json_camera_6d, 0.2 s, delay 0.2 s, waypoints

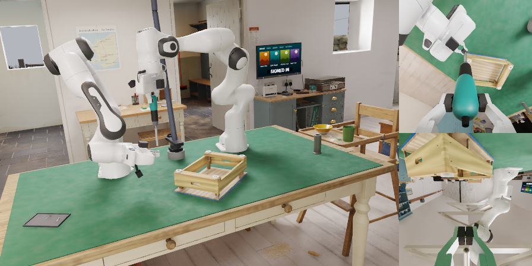R -191 92 1462, 90 5 42, -40 -23 89, 2. L -196 -144 1403, 7 96 26, 36 -27 89, 35. Camera 650, -6 -96 -27
{"right": {"position": [-0.191, 0.092, 1.462], "rotation": [-0.143, 0.973, 0.182, -0.402, -0.225, 0.887], "gripper": 0.002}, "left": {"position": [-0.196, -0.144, 1.403], "rotation": [-0.930, -0.034, 0.365, 0.360, -0.269, 0.893], "gripper": 0.035}}

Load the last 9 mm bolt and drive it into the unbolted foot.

{"right": {"position": [-0.189, 0.092, 1.464], "rotation": [-0.145, 0.973, 0.179, -0.402, -0.224, 0.888], "gripper": 0.000}, "left": {"position": [-0.193, -0.132, 1.406], "rotation": [-0.963, -0.006, 0.271, 0.262, -0.271, 0.926], "gripper": 0.025}}
